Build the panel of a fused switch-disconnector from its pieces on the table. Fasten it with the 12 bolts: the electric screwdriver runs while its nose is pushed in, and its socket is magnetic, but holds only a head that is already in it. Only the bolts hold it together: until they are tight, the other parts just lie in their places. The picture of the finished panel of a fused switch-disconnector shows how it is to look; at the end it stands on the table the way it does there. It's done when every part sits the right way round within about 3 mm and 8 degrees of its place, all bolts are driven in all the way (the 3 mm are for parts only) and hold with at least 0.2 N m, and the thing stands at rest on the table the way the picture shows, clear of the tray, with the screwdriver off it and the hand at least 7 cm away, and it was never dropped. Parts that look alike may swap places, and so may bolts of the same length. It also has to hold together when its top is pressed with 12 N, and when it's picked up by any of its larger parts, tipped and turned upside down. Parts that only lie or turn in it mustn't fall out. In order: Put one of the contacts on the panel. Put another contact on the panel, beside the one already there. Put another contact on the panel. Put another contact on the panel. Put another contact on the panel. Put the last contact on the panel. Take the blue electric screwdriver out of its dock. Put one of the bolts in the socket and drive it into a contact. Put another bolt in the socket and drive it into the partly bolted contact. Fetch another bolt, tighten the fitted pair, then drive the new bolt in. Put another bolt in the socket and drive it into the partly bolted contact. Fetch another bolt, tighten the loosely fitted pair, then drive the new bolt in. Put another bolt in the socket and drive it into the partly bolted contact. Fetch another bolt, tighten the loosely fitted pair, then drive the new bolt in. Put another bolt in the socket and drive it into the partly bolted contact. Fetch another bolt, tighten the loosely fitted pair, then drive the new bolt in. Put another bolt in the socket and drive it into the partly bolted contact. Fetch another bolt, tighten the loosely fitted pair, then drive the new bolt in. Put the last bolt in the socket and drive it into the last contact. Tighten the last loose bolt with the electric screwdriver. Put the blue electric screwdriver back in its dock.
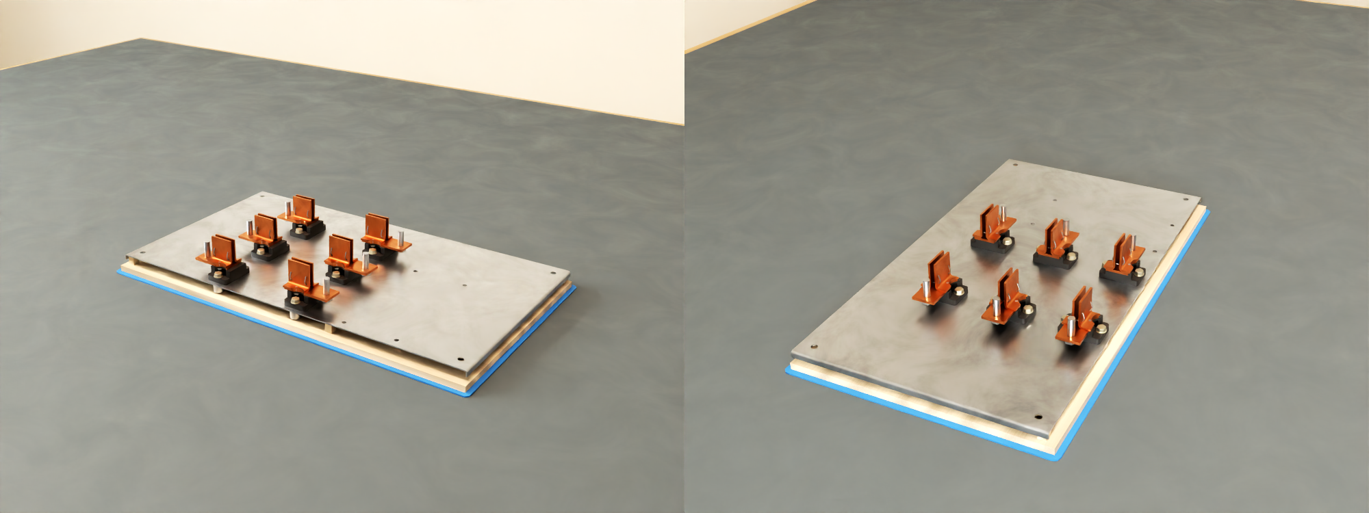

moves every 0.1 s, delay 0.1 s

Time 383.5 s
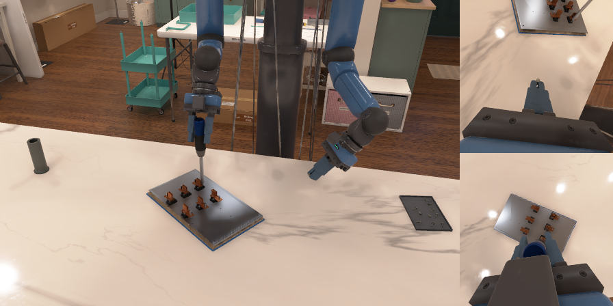C531 R484644499490586450403502524036e490604608 L562670496434575501474476594002e593606572

R502499498 L444493506490517519500
R502500498 L444492507490517519500
L449492506491515517500
R500500501 L455492506493513515500
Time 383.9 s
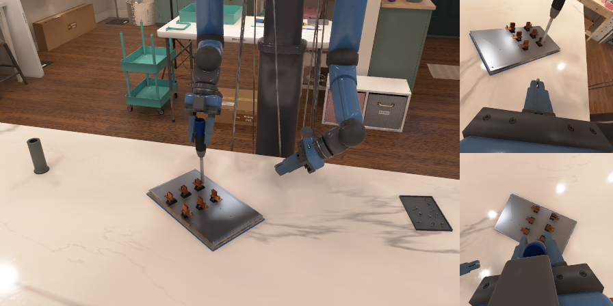C531 R485644499489586450403502524036e489604607 L537667499418556511505488599002e595607567

L465494505494511512500
R499500502 L475497504495508508500
L486499502498504505500
L495500501
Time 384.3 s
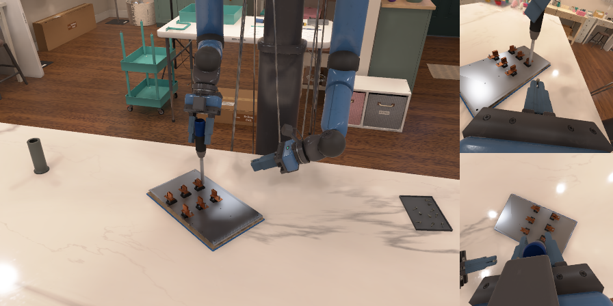C531 R484644499490586450403502524036e489604607 L522664501412543521523499597002e594607559

hold
hold
hold
hold
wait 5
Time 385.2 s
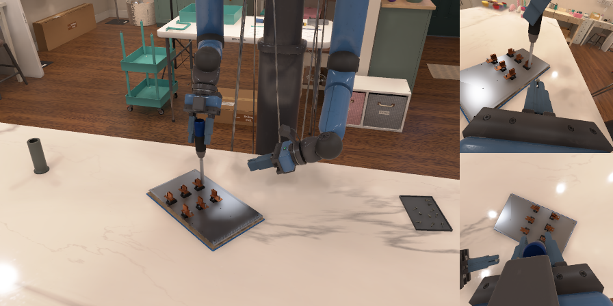C531 R484645499490586450403502524036e490604608 L520664501412541522524500597002e594607558

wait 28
R501500500
hold
R500500500
R500500500
R500500500
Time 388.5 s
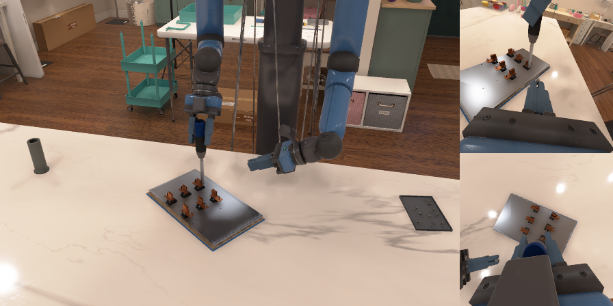C531 R484645499489586450403502524036e489604607 L520664501412541522524500597002e594607558

R500500499
R500500500
R501499501
R501499502
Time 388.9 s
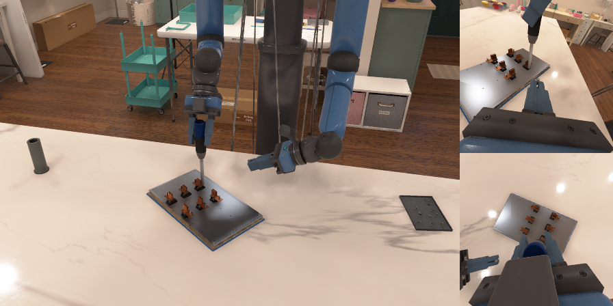C531 R484645499490586450403502524036e490604607 L520664501412541522524500597002e594607558

R501500502
R500500501
R499500501
R498500500
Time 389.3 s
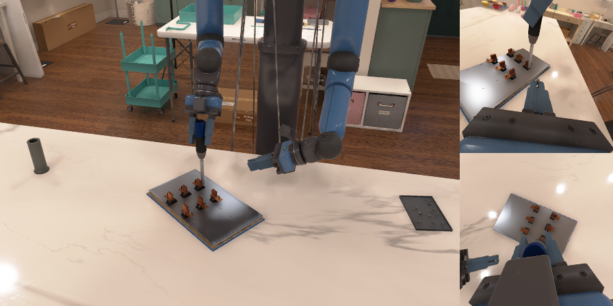C531 R485645499489586450403502524036e489604608 L520664501412541522524500597002e594607558

R498500499
hold
R501500500
R502500500
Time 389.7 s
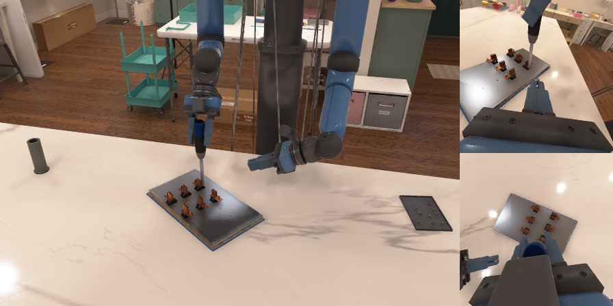C531 R484645499490586450403502524036e490604607 L520664501411541522524500597002e594607558

R502500500
R501501500
R499501501
hold
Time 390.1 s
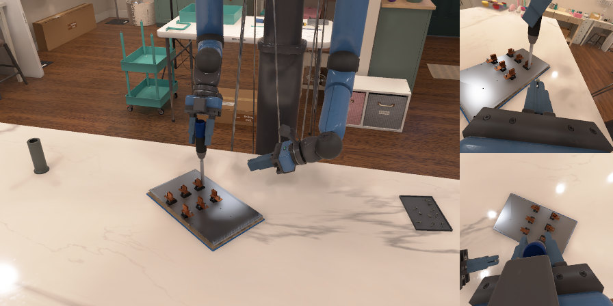C531 R485645499489586450403501524036e489604607 L520664501412541522524500597002e594607558

R500502500
R500502500
R500501500
hold
hold
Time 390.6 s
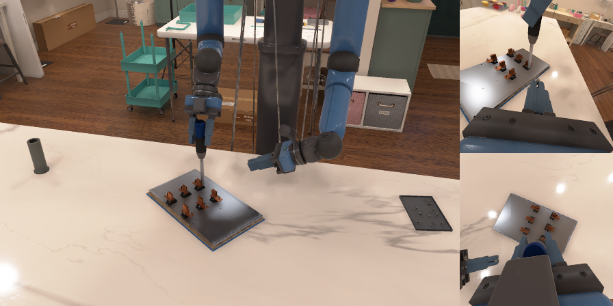C531 R485645499489586450403502524036e489604608 L520664501412541522524500597002e594607558

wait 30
R500502500
R500504500
R500505501
R500504501
R500505501
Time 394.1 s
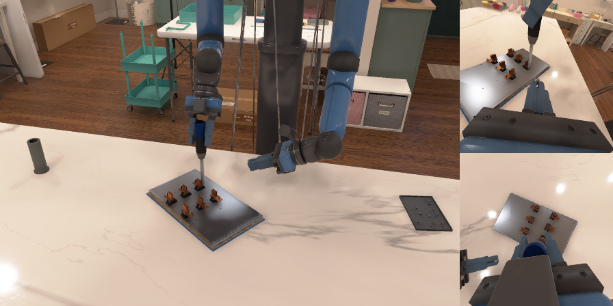C531 R485646499489586450403502524036e489604608 L520664501411541522524500597002e594607558

hold
R499505501
R499505501
hold
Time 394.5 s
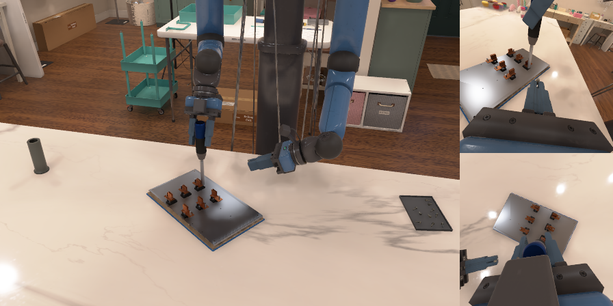C531 R485646499489586450403502524036e489604608 L520664501411541522524500597002e594607558

hold
hold
hold
hold
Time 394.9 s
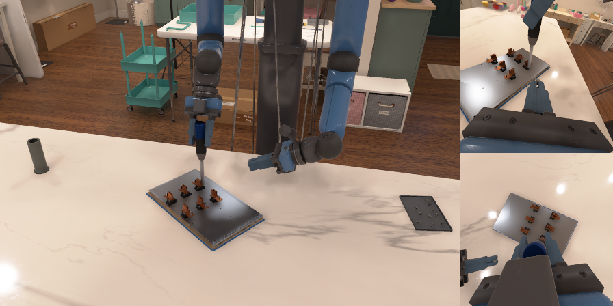C531 R485646499489586450403502524036e489604608 L520664501411541522524500597002e594607558

hold
hold
hold
hold
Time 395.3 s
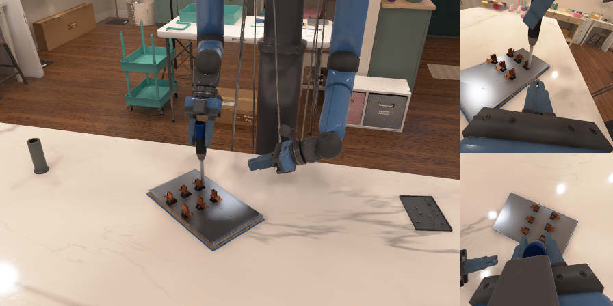C531 R484647499490586450403502524036e489604608 L520664501411541522524500597002e594607558

hold
hold
hold
hold
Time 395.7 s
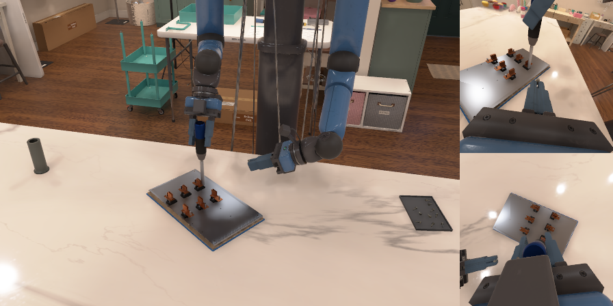C531 R484647499490586450403502524036e489604608 L520664501411541522524500597002e594607558

hold
R500503500
R500502500
R500500500
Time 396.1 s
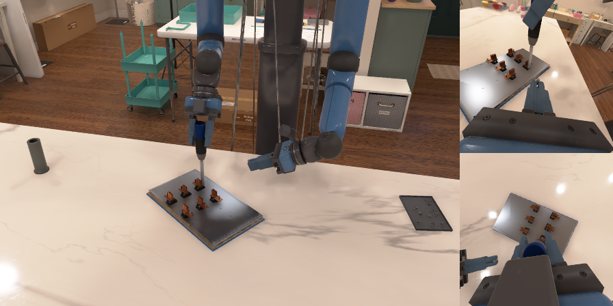C531 R485647499489586450403502524036e489604608 L520664501411541522524500597002e594607558

R500499499
R500499499
hold
hold
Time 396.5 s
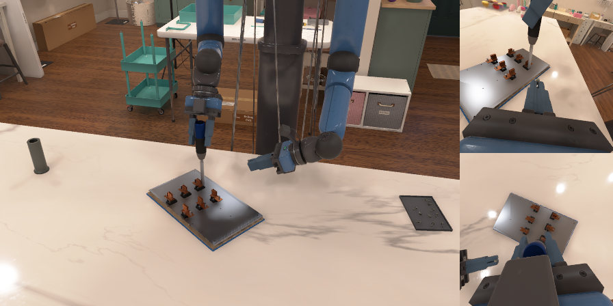C531 R485646499489586450403502524036e489604607 L520664501412541522524500597002e594607558

hold
hold
hold
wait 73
R500498500
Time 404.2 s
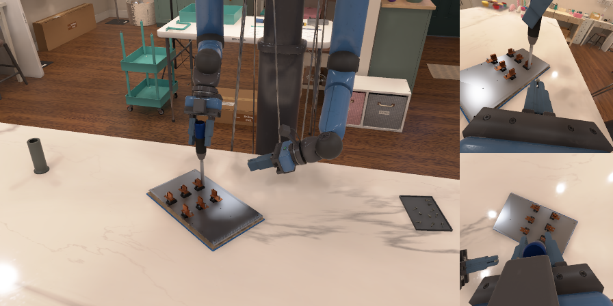C531 R485646499489586450403502524036e489604607 L520664501412541522524500597002e594607558

R500489500
R501478500
R506469500
R514465500
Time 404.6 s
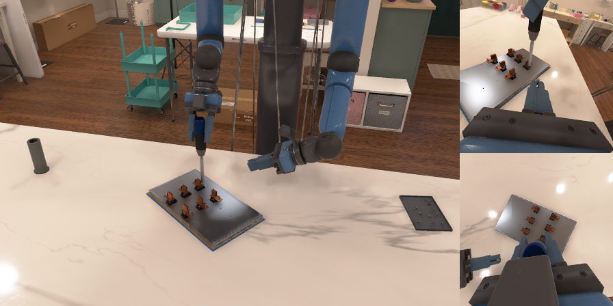C531 R485642499490586450403502524036e489604607 L520664501412541522524500597002e594607558

R528466499
R539469498
R545470496
R545472496
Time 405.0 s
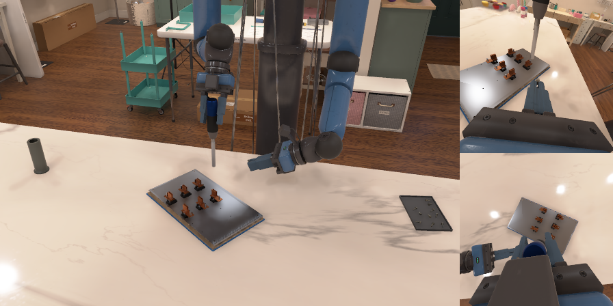C531 R496627498489586450403502524036e487606601 L520664501412541522524500597002e594607558

R541477498
R536482500
R528490500
R520498499
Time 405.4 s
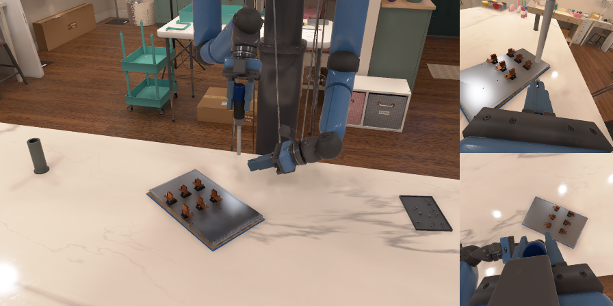C531 R513617498489586450403501524036e488607588 L520664501412541522524500597002e594607558

R510501500
R503500500
hold
hold
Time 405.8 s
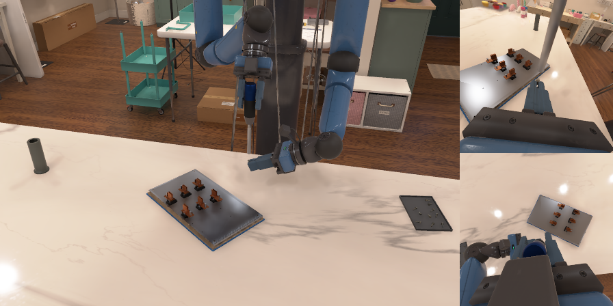C531 R519617497489586450403502524036e490607586 L520664501412541522524500597002e594607558

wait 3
L500499500499500500497
hold
L500500500500500500500
L500500500500500500504
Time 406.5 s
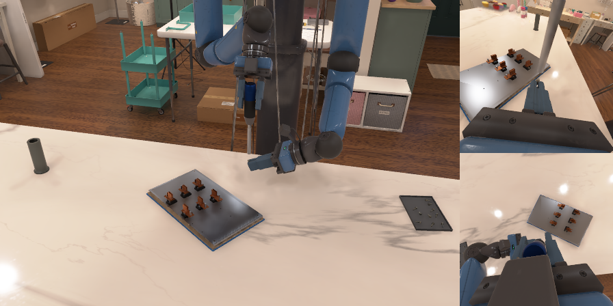C531 R519617497489586450403502524036e490607586 L520664501412541521524500597002e594607558

hold
hold
hold
hold
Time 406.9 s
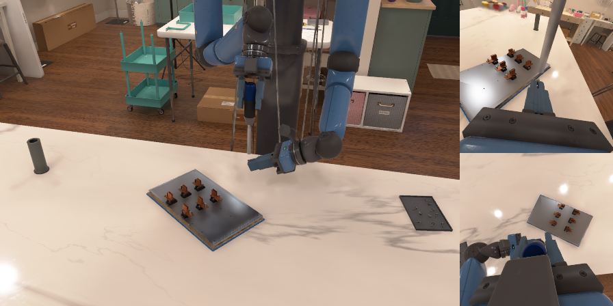C531 R519617497489586450403502524036e490607586 L520664501412541521524500597002e594607558

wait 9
L500500500500500500509
hold
hold
hold
hold
hold
L500500501500500500509
hold
hold
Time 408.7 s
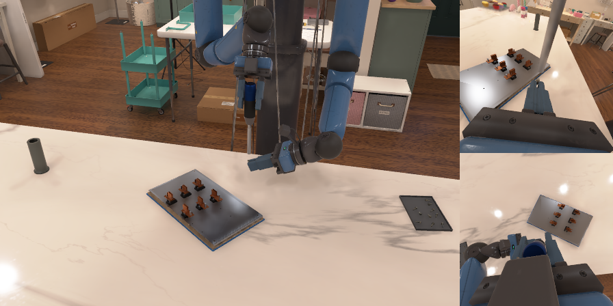C531 R519617497489586450403502524036e490607586 L520664501412541521524500597003e594607558

L500499500
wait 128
R500503501
R500508501
R500509501
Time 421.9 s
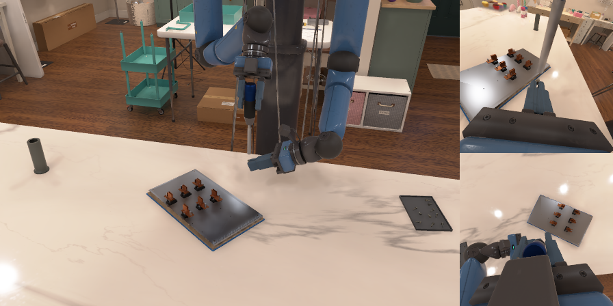C531 R519618497489586450403502524036e490607586 L520664501412541521524500597003e594607558

R500508501
R500507501
R500505501
R501504500
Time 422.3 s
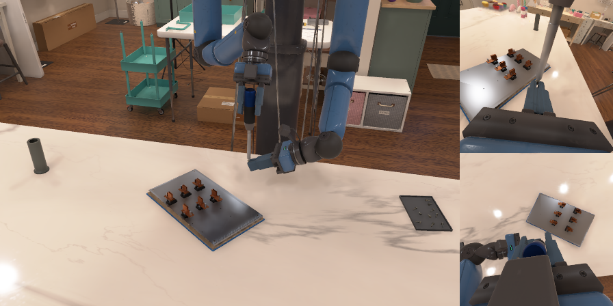C531 R519622498489586450403502524036e488607588 L520664501412541521524500597003e594607558

R501503500
R500502500 L499499500502500506500
L498498500504500514500
R500501501 L498498500504500518500
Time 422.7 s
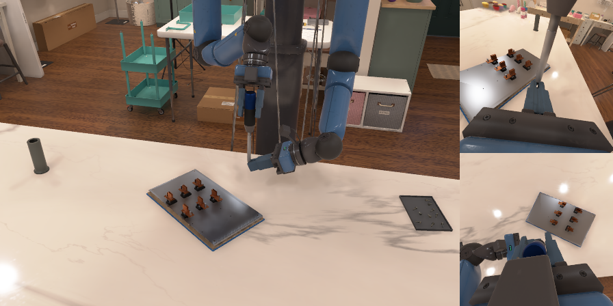C531 R519623497489586451403502524036e488607589 L520664501411541521524500597003e594607557

L498498500504500519509
L498498501505500519500
L498498501505500518500
R499500500 L499498500503500512500
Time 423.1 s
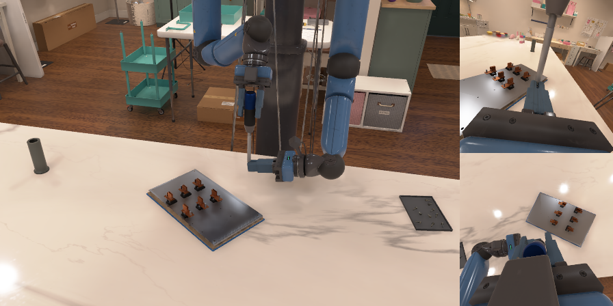C531 R519623498489586450403502524036e488607589 L519664501403511523524500597003e591606546

R498498500
R498497501
L500499501
R500499501
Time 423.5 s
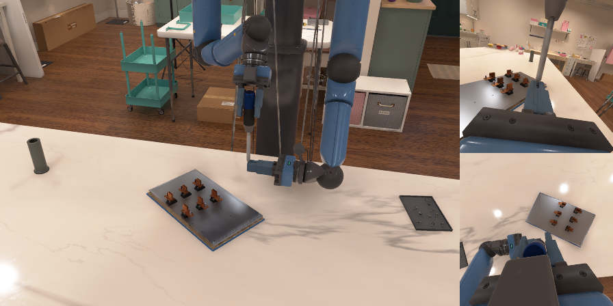C531 R518623498490586451403502524036e488607589 L519664501403500524524500597003e589604539

R500501500
R500502500
R500503500
R500504500
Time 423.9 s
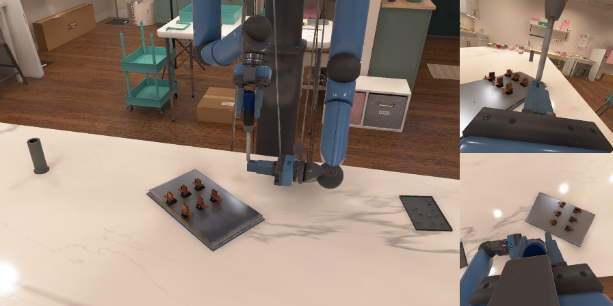C531 R518623498489586451403502524036e488607589 L519664501403500524524500597003e589604539

R500505501
R500504501
R500504501
R500504500
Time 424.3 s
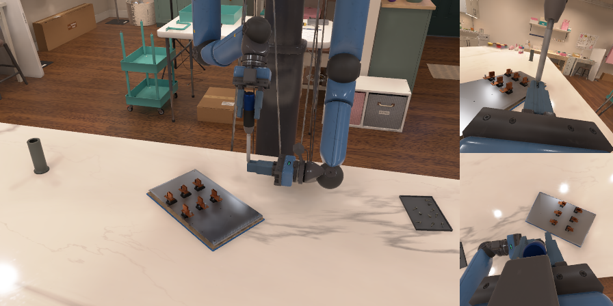C531 R518624498489586451403502524036e488607590 L519664502403501524524499597003e589604539

hold
hold
R500502501
R500499501 L500499500500500500500
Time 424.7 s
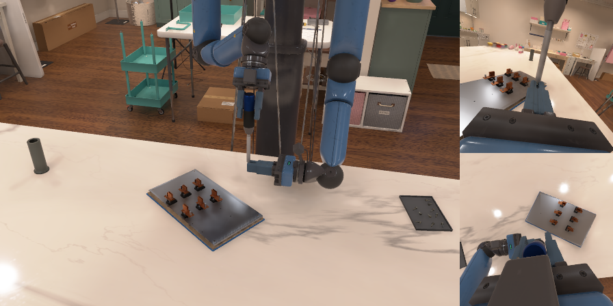C531 R518625498490586450403502524036e487607590 L519665501403501524524500597003e589604539

hold
hold
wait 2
L500499501
hold
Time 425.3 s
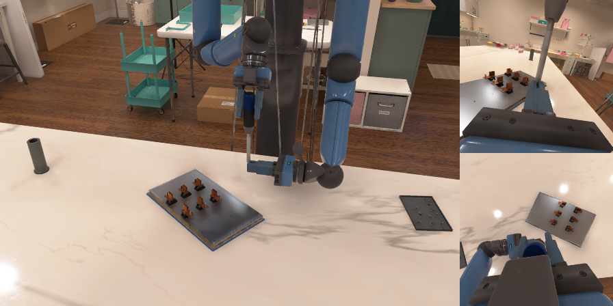C531 R518624498489586450403502524036e487607590 L519665501403502524524500597003e589604539

hold
L500499500500500501500
L500498500500499502500
hold
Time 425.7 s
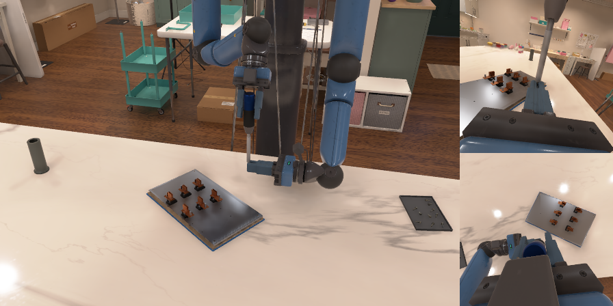C531 R518624498489586450403502524036e488607590 L519665501403501524524500597003e589604539

R500498500 L501498500
R501497500
R501498500501500500500 L500499501501500501500
R500498500 L500500501
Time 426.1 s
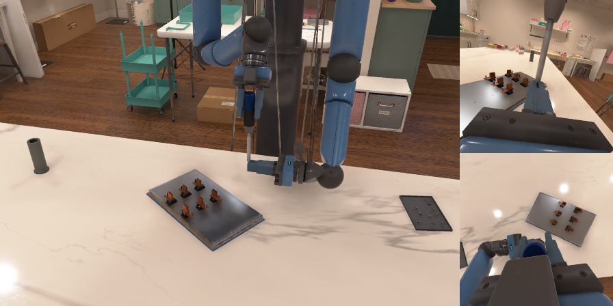C531 R518624498489586450403502524036e488607589 L519664501403500523523500597003e589604539

hold
hold
hold
hold
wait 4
